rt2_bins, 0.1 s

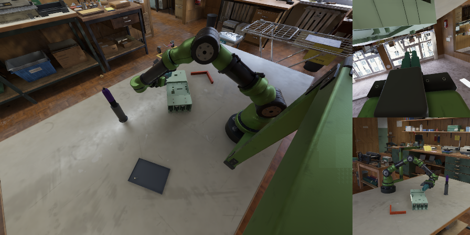R 476 64 139, 16 -94 -29, 99 14 8, 6. Camera 31 449 536, 41 -41 -81, -71 -71 0

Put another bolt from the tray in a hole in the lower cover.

0 134 120 122 123 131 129 255
